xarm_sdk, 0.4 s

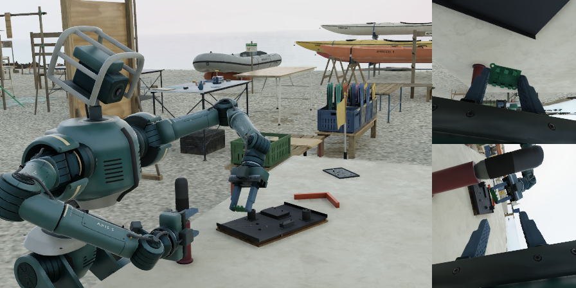R 419 -130 910, 0 100 0, 0 0 100, 48. L 435 129 872, -1 -64 -77, 97 -18 14, 45. Base. Camera 1066 -1271 1379, -44 87 -20, 90 45 -3
right.set_servo_cartesian([419.0, -130.4, 909.7, 90.2, 0.0, 179.8])
right.set_gripper_position(373)
left.set_servo_cartesian([434.7, 129.1, 872.2, 169.8, 38.9, 73.0])
left.set_gripper_position(346)
base.move(0.0, 0.0, 0.0)

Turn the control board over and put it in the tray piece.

right.set_servo_cartesian([419.1, -130.5, 909.7, 90.3, 0.0, 179.8])
left.set_servo_cartesian([442.4, 202.7, 852.2, 176.3, 10.8, 69.0])
left.set_gripper_position(318)
base.move(0.0, 0.1, 0.0)
